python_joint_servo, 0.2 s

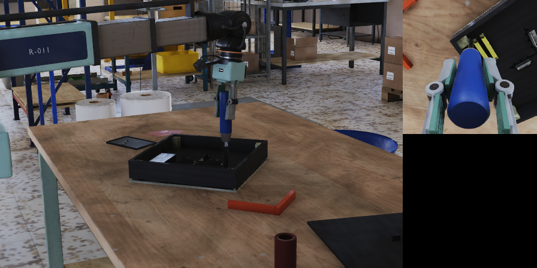R joints -13 91 130 130 -1 -99 -2, 722 148 206, -13 -3 -99, -25 97 0, 31. Torso joints 685. Base. Camera 16 -1396 583, 37 90 -25, 92 -39 -2
arm.servo_j([-0.220, 1.594, 0.130, 0.130, -0.012, -1.732, -0.033])
arm.gripper.move(0.031)
torso.move(0.685)
base.move(0.000, 0.000, 0.000)

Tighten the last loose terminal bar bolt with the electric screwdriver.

arm.servo_j([-0.229, 1.594, 0.132, 0.132, -0.010, -1.732, -0.024])
arm.gripper.move(0.022)
